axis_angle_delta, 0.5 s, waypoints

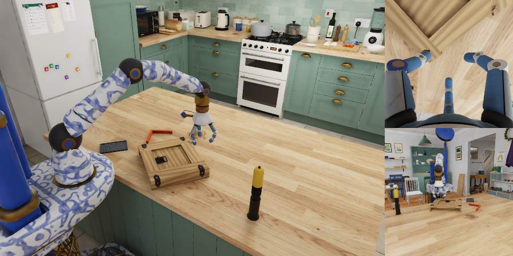R 577 -245 159, 0 -1 -100, 98 -21 0, 70, tips 0 -47 146, 36 21 144, -36 20 144. Base. Camera -384 -886 868, 71 51 -49, 59 -81 0

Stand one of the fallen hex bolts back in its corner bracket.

position: 5.9 8.7 -5.4; rotation: 0.47 -0.88 0.11 0.2; gripper: 2.9; thumb: 0.0 1.9 -1.3; index: -2.0 -1.1 -1.1; middle: 2.0 -1.2 -1.1
